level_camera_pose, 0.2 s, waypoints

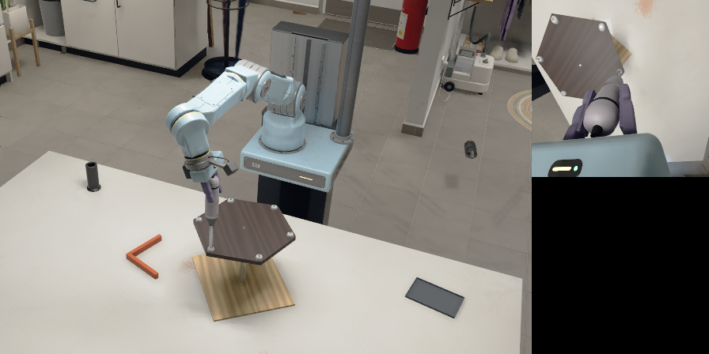R -82 883 1225, 30 95 -12, -35 0 -94, 34. Base. Camera 1266, 3 56 83, 100 -6 0
R479721556530595488465500406034 B500500500

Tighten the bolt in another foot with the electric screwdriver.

R479722556530595489465500406001
